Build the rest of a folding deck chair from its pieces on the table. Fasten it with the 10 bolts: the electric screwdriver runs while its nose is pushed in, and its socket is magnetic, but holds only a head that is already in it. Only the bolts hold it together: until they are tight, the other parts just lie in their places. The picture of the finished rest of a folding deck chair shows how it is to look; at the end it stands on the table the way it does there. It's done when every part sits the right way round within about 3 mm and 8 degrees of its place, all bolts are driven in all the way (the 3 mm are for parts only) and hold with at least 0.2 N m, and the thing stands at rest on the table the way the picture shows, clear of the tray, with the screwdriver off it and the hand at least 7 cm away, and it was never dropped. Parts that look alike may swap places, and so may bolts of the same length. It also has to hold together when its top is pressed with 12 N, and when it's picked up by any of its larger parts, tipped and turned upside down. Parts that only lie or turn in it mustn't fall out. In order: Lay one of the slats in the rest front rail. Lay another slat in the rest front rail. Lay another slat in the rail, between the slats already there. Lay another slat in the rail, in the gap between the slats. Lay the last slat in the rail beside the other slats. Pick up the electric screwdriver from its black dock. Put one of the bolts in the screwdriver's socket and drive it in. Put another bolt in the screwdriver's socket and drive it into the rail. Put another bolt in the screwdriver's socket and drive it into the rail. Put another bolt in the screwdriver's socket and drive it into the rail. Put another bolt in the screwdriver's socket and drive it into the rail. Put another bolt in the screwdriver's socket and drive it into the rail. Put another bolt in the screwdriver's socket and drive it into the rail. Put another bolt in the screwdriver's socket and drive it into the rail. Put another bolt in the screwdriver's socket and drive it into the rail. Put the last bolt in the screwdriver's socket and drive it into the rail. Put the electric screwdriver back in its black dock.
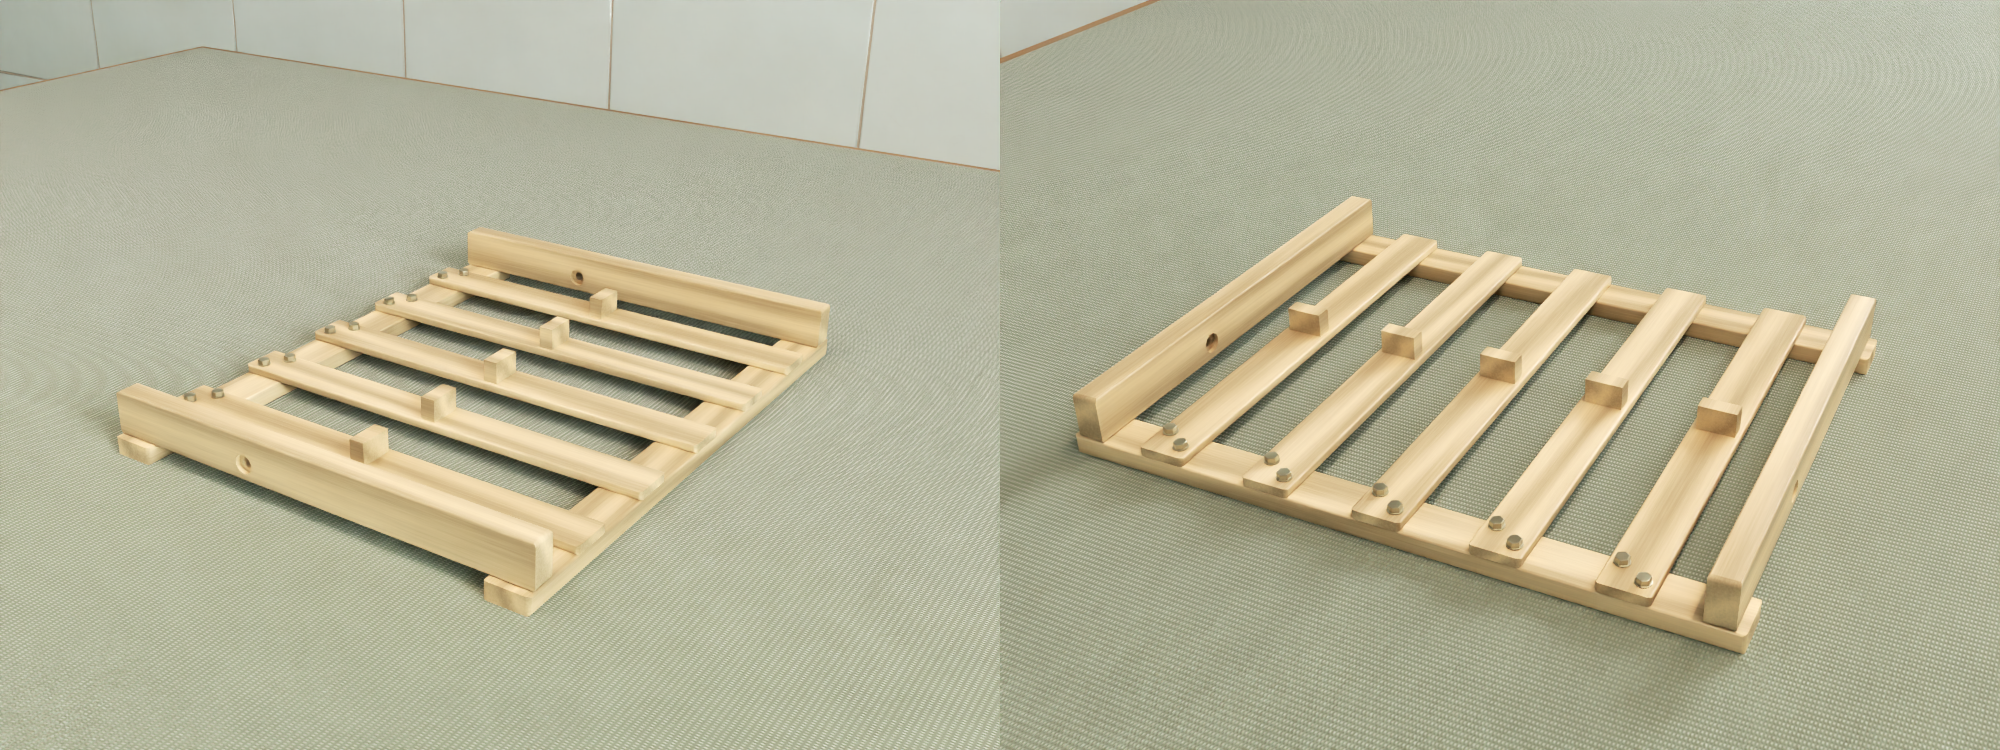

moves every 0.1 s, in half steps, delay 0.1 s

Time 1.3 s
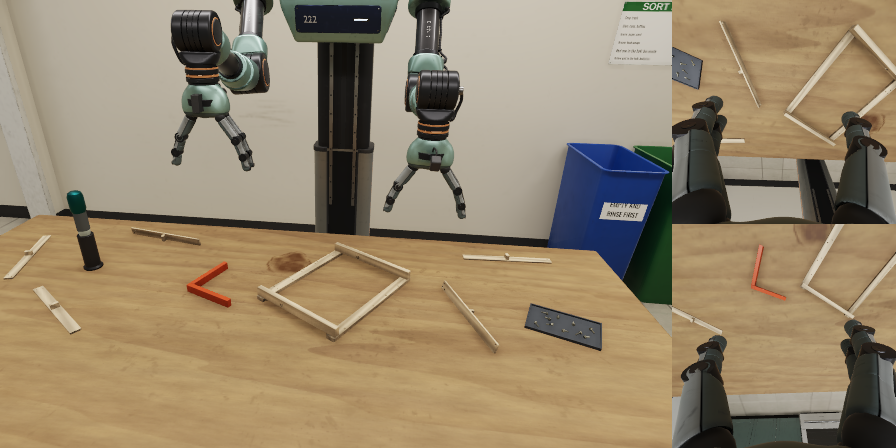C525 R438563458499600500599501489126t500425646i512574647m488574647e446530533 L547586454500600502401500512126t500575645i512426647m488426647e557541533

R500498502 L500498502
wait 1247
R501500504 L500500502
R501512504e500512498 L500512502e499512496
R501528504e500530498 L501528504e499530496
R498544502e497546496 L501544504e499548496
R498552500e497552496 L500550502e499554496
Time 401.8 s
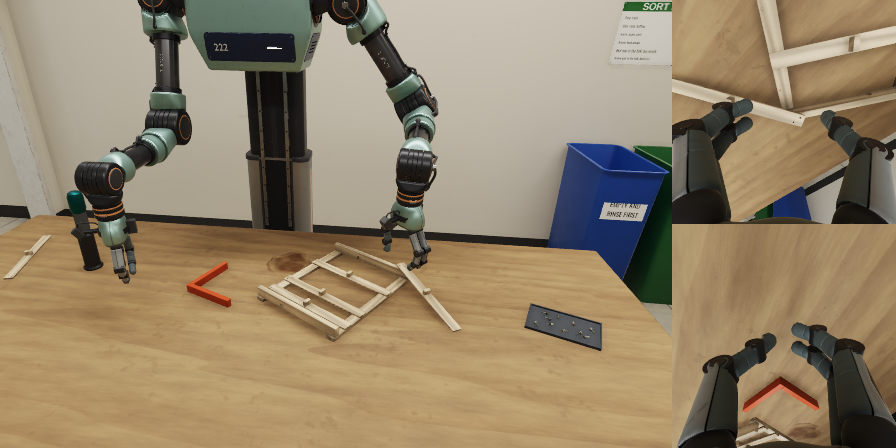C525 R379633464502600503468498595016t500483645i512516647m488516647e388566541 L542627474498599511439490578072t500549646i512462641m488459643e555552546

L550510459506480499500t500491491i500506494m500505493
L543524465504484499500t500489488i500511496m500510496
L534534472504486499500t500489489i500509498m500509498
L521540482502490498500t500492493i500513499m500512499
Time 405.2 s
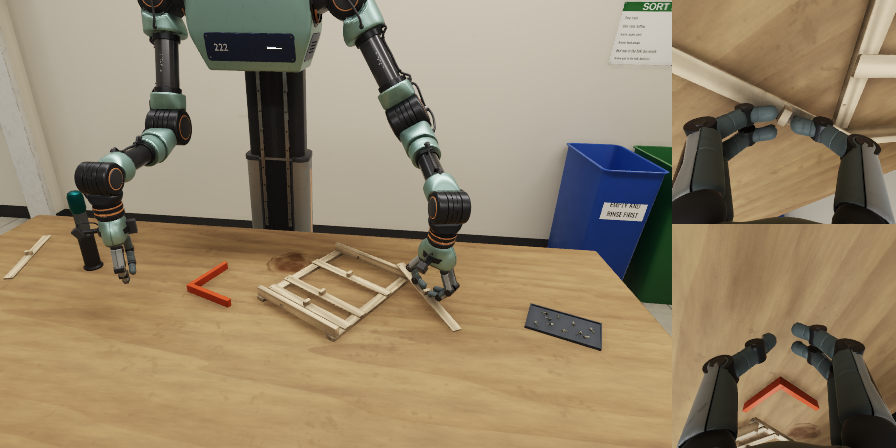C525 R379634464502600503468498595016t500483645i512516647m488516647e388566541 L556644463495599516425486565013t500515629i512486631m488486631e547556527

hold
Lt500496500i500504500m500504500
Lt500495500i500505500m500505500
Li500505500m500505500
Lt500496500i500505500m500505500
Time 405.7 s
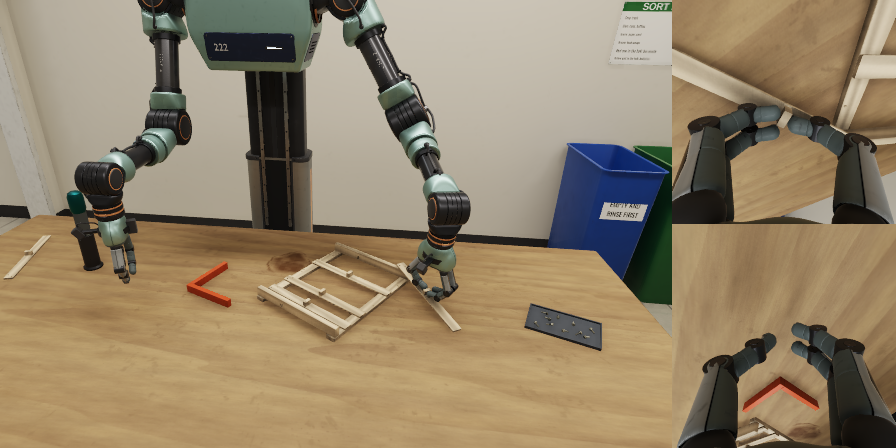C525 R379634464502600503468498595016t500483645i512516647m488516647e388566541 L556645463495599516425486565005t500512629i512489631m488489631e546556527

Lt500497500i500505500m500505500
Lt500502500i500500499m500505500
Lt500500498i500502498m500500499
Lt500498498i500503498m500500499
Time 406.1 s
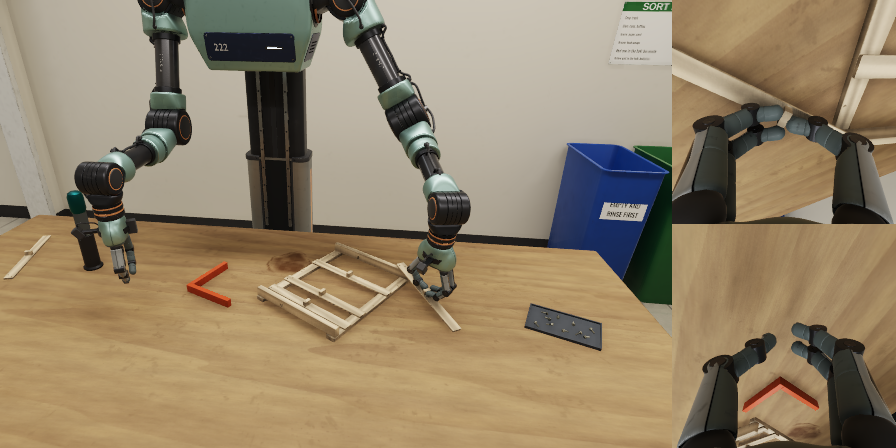C525 R379634464502600503468498595016t500483645i512516647m488516647e388566541 L556645463495599516425486565001t500511630i512491631m488495631e546556527

hold
Lt500497499m500501499
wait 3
L500498502i500504498
L500496502
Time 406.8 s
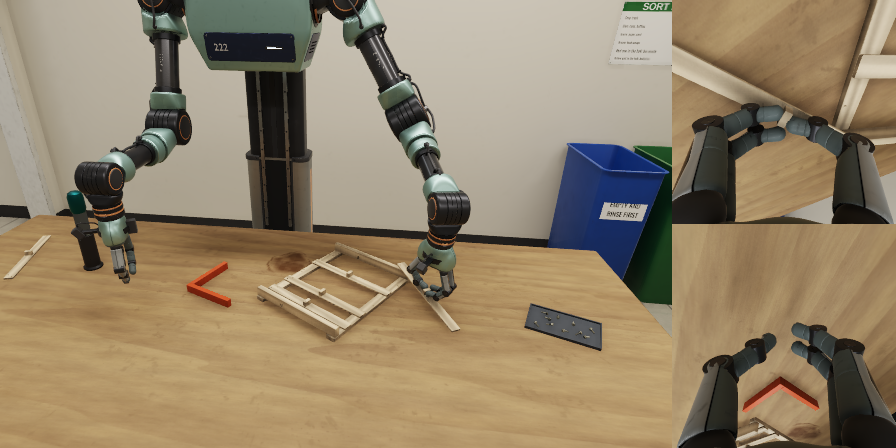C525 R379634464502600503468498595016t500483645i512516647m488516647e388566541 L556645463495599516425486565001t500510629i512491631m488495629e546556527

L500494502
L500490502
L498486502
L498482502
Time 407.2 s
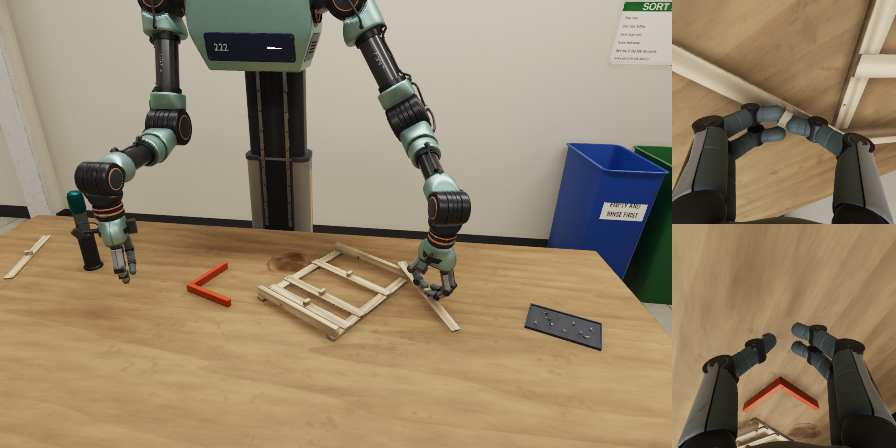C525 R379634464502600503468498595016t500483645i512516647m488516647e388566541 L556644463495599516425486565001t500510629i512491631m488495629e547556527

L500480502
L500478500
L498478500
L498478502
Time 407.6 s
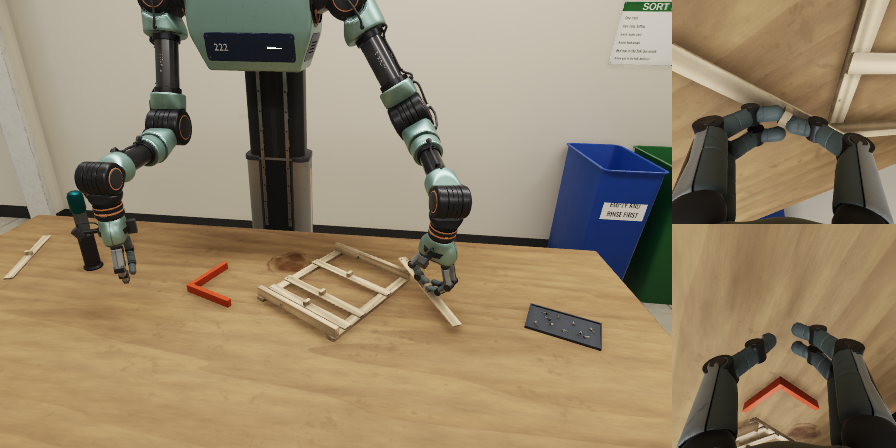C525 R379633464502600503468498595016t500483645i512516647m488516647e388566541 L556641463495599516425486565001t500510629i512491631m488495629e549555529

L498478502
L500480502
L498488502
L498494502
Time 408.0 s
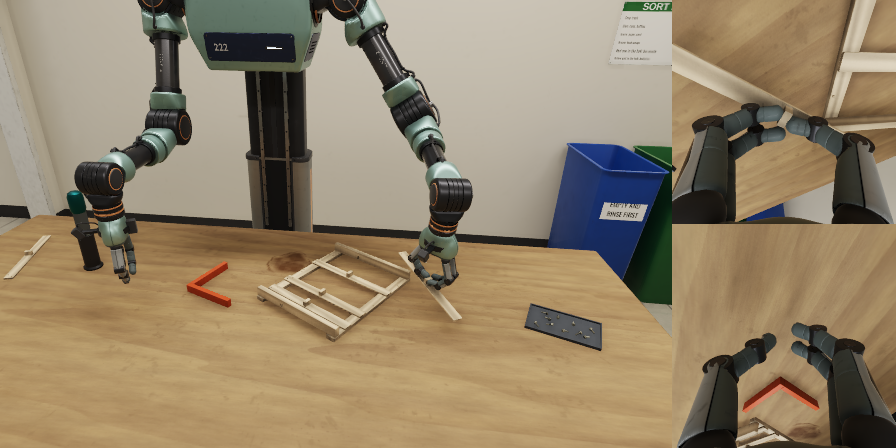C525 R379634464502600503468498595016t500483645i512516647m488516647e388566541 L556637463495599516425486565001t500510629i512491631m488495629e551554530

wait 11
Lt500497499
hold
hold
hold
hold
L494498503500498500500t500498499
L483498507498494498500
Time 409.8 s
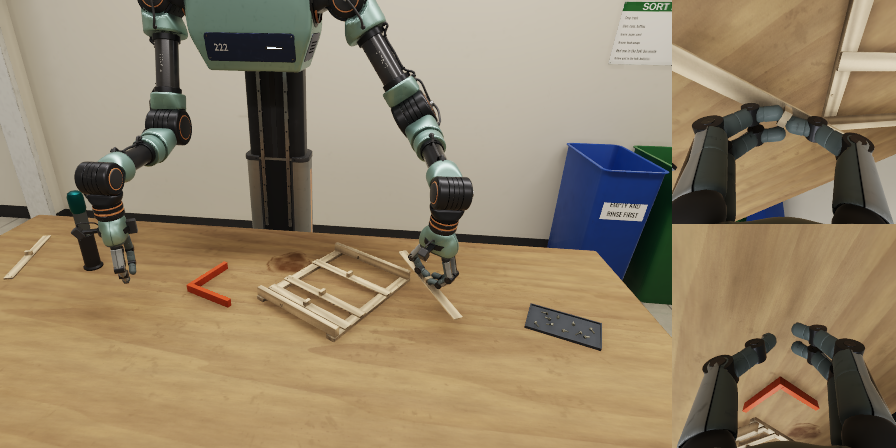C525 R379634464502600503468498595016t500483645i512516647m488516647e388566541 L556637463495599516425486565000t500510629i512491631m488495629e551554530

L465498510497490496500t500499499i500503498m500499500
L444498515497486494500
L422498519495482495500m500499501
L405500526493476493500i500503499
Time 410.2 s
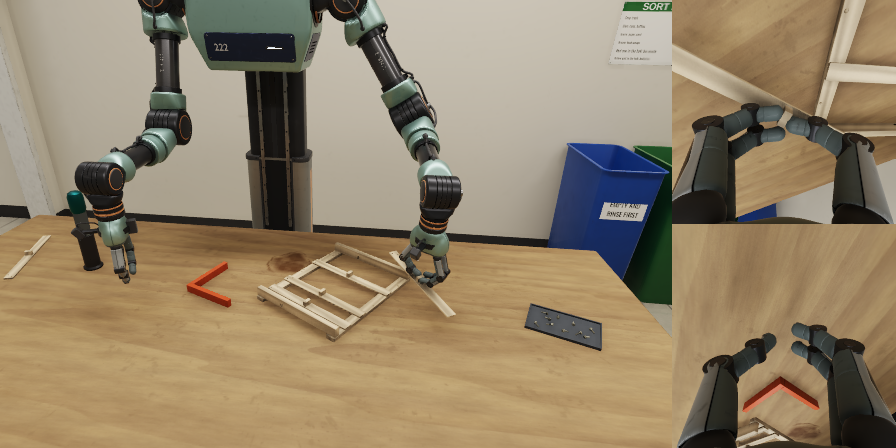C525 R379633464502600503468498595016t500483645i512516647m488516647e388566541 L552637464496599515422488561001t500510629i512491631m488494629e549556534

L395500527493474493500
L393500527493472493500
L393500527493472493500
L395504527493474493500
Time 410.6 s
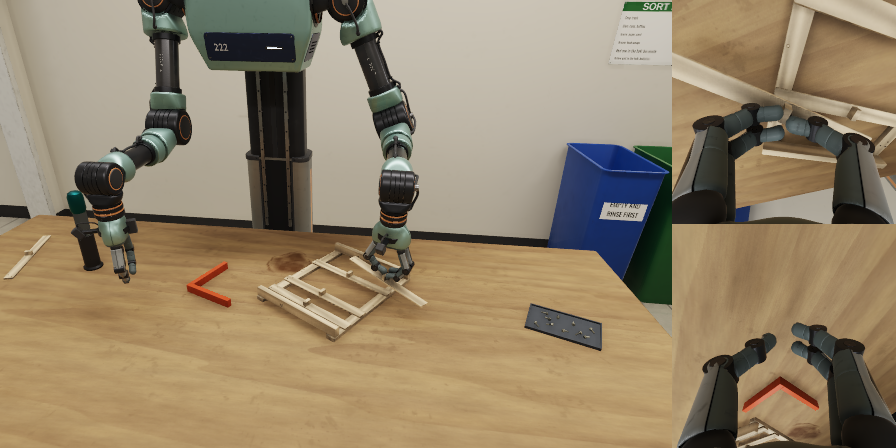C525 R379633464502600503468498595016t500483645i512516647m488516647e388566541 L529637469499600509411495545001t500510629i512491631m488493630e537562543

L401508524493476495500
L414514522495478497500t500499500
L430522517495482497500
L454526514495488497500
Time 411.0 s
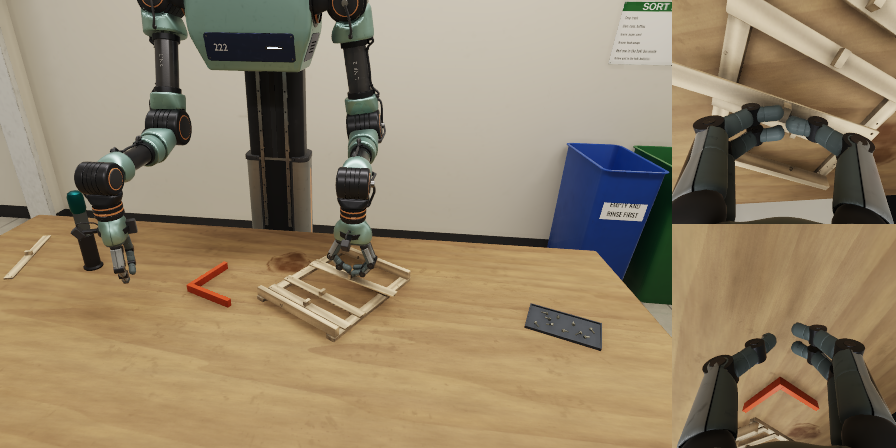C525 R379634464502600503468498595016t500483645i512516647m488516647e388566541 L510639474502600504404500529001t500511629i512491631m488493630e519567550

L473526508498494498500t500498499
L489520506
L498512502
hold
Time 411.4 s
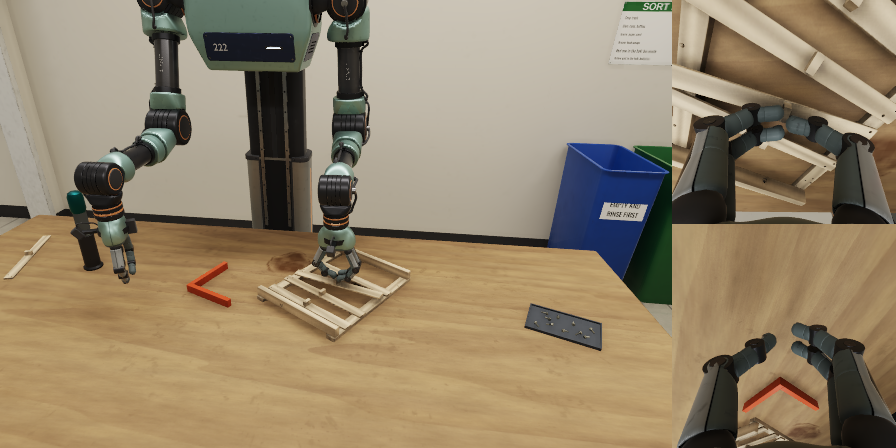C525 R379634464502600503468498595016t500483645i512516647m488516647e388566541 L503644475503600503403502523001t500511630i512492631m488493630e511568552

hold
hold
hold
hold
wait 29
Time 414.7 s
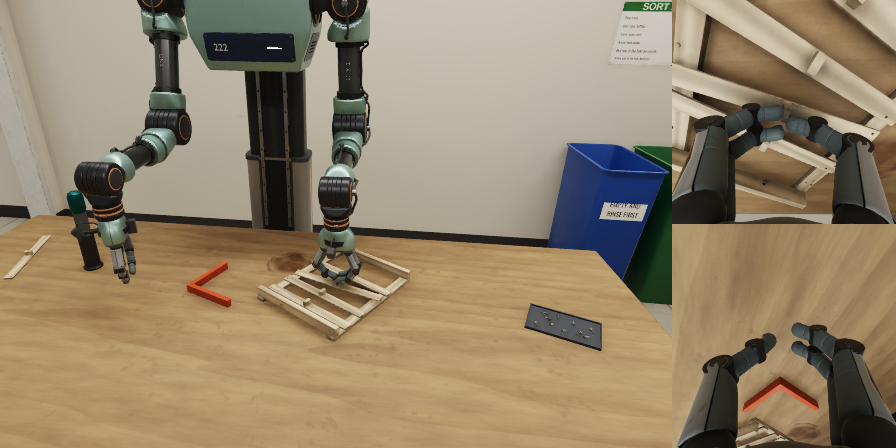C525 R379634464502600503468498595016t500483645i512516647m488516647e388566541 L503645475503600503403502523001t500510630i512492631m488493630e511568552

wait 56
Lt500499499i500501499
Lt500501500i500499500
Lt500502500i500498500m500498500
Lt500503500i500497500m500496500
Lt500507500i500493500m500491500
Lt500505500
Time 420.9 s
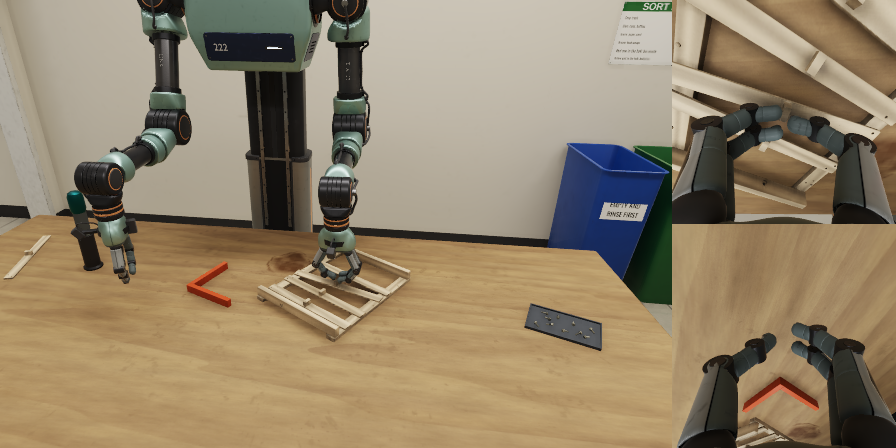C525 R379634464502600503468498595016t500483645i512516647m488516647e388566541 L503645475503600503403502523006t500513630i512489631m488491630e511568552

hold
hold
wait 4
L500496500
L500492500
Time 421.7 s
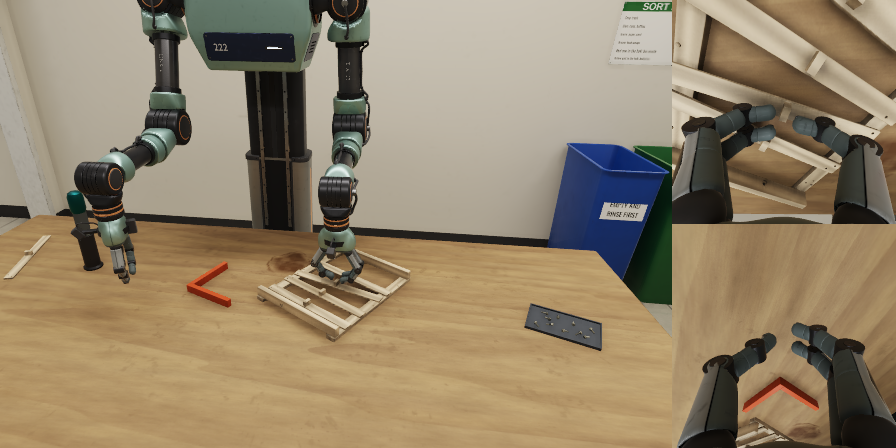C525 R379634464502600503468498595016t500483645i512516647m488516647e388566541 L503645475503600503403502523016t500517630i512484631m488484630e511568552

L500484500
L501474504
L501472504
L500476502
